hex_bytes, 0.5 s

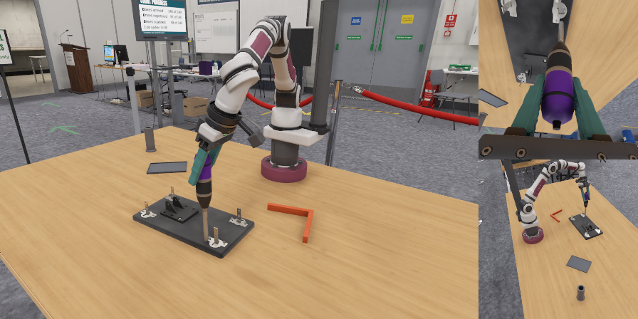R -88 282 601, -36 91 20, -49 0 -87, 36. Camera 1232, 0 38 93, 100 0 0

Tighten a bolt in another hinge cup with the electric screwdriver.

8137DA80F800800800AC9
